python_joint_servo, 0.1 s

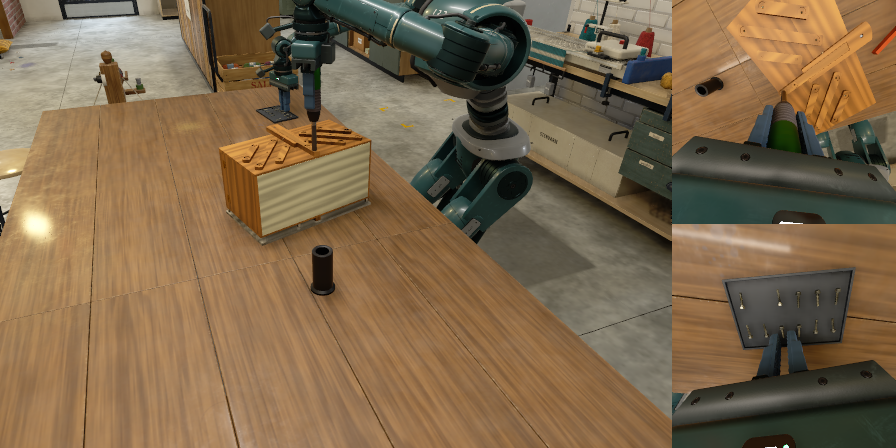R joints 77 60 -94 74 -92 73 -20, 500 -431 786, 0 0 -100, 58 -82 0, 11. L joints 109 59 -90 99 -77 105 21, 446 310 1051, 0 0 -100, -34 -94 0, 31. Torso joints 346. Base. Camera 506 1301 1373, -9 -84 -53, -99 11 0
right.servo_j([1.344, 1.044, -1.647, 1.300, -1.610, 1.279, -0.348])
right.gripper.move(0.011)
left.servo_j([1.907, 1.034, -1.576, 1.721, -1.352, 1.826, 0.365])
left.gripper.move(0.031)
torso.move(0.346)
base.move(0.000, 0.000, 0.000)

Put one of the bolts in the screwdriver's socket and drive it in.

right.servo_j([1.344, 1.041, -1.647, 1.297, -1.610, 1.281, -0.349])
left.servo_j([1.896, 1.040, -1.582, 1.728, -1.362, 1.810, 0.363])
left.gripper.move(0.001)
